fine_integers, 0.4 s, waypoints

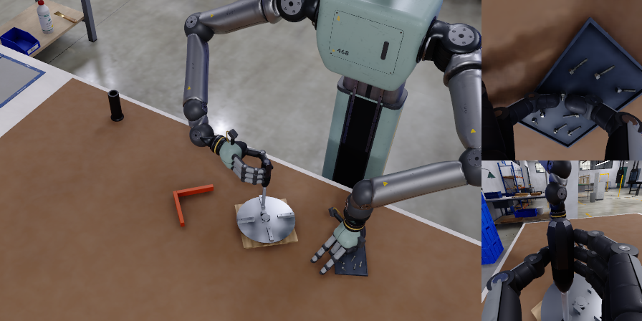R 430 -144 192, 11 99 -5, 99 -11 2, 23, tips 0 -20 144, 23 20 147, 0 20 146, -23 19 147. L 457 153 3, 4 -2 -100, -84 53 -4, 5, tips 0 12 128, 23 -96 135, 0 -10 130, -23 -96 135. Base. Camera 1499 332 1477, -61 -32 -73, -48 88 2
43037,-14396,19189,-13203,-12004,-12836,2255,0,-2048,14434,2303,2008,14662,0,1977,14598,-2303,1928,14677,45692,15256,270,-15041,27300,-495,481,0,1238,12790,2303,-9584,13507,0,-1013,12963,-2303,-9586,13506,0,0,0

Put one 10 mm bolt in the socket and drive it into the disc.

43028,-14557,18691,-13306,-11996,-12799,764,0,437,13322,2303,398,14090,0,466,14044,-2303,236,14053,45710,15237,203,-15049,27297,-504,444,0,1291,12809,2303,-9884,13242,0,-1034,12947,-2303,-9885,13241,2,6,1
